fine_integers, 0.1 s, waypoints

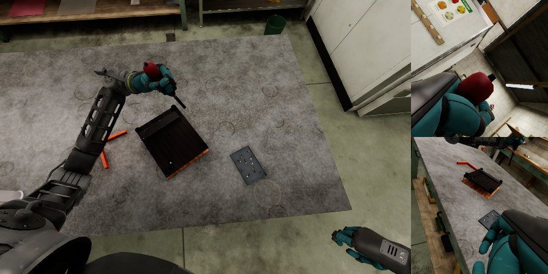R 260 -372 178, -13 5 -99, 34 94 0, 5, tips 18 32 106, 18 62 108, 6 44 74, -10 40 66. L 417 212 371, -52 -83 19, -84 46 -29, 0, tips 35 -61 104, 20 -35 71, 5 -35 70, -9 -31 64. Base. Camera 211 22 738, 33 14 -93, 40 -92 0
26031,-37220,17830,-5198,-29559,-414,549,1755,3221,10642,1811,6159,10786,644,4381,7387,-1006,4003,6626,41683,21205,37111,5071,-13767,10844,0,3517,-6094,10420,1962,-3535,7069,546,-3453,7025,-917,-3143,6376,0,0,0

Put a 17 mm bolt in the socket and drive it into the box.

26178,-37214,17830,-5241,-29503,-367,615,1766,3229,10627,1802,6175,10793,643,4389,7400,-1005,4003,6636,41862,21193,37174,5175,-13776,10892,0,3473,-6381,10271,2164,-4639,5591,643,-4344,5827,-1005,-4214,5474,-192,-111,-188
